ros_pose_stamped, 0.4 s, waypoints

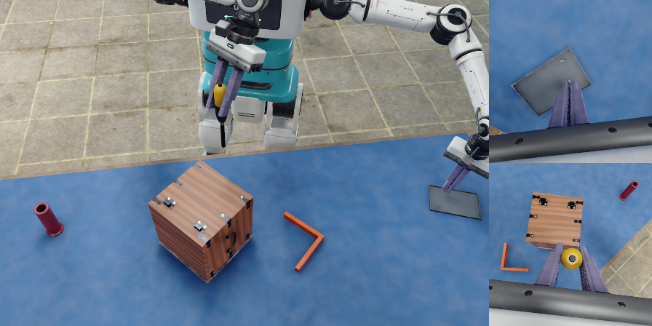R 450 -6 390, 39 -24 -89, -54 -84 0, 30. L 317 657 53, -1 -7 -100, -45 -89 7, 2. Base. Camera 1166 181 1091, -62 -11 -78, -17 98 1
right_pose: {position: {x: 0.4503, y: -0.0055, z: 0.3905}, orientation: {x: 0.934, y: -0.271, z: 0.225, w: 0.065}}
right_gripper: {position: 0.0299}
left_pose: {position: {x: 0.3169, y: 0.6574, z: 0.0527}, orientation: {x: 0.972, y: -0.233, z: 0.005, w: 0.035}}
left_gripper: {position: 0.0019}
base: {forward: 0.0000, left: 0.0000, turn_left: 0.000}

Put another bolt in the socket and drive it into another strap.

right_pose: {position: {x: 0.4502, y: -0.0053, z: 0.3910}, orientation: {x: 0.934, y: -0.271, z: 0.225, w: 0.065}}
right_gripper: {position: 0.0000}
left_pose: {position: {x: 0.3470, y: 0.5217, z: 0.0935}, orientation: {x: 0.914, y: -0.364, z: 0.037, w: 0.174}}
left_gripper: {position: 0.0005}
base: {forward: 0.0001, left: 0.0000, turn_left: 0.000}
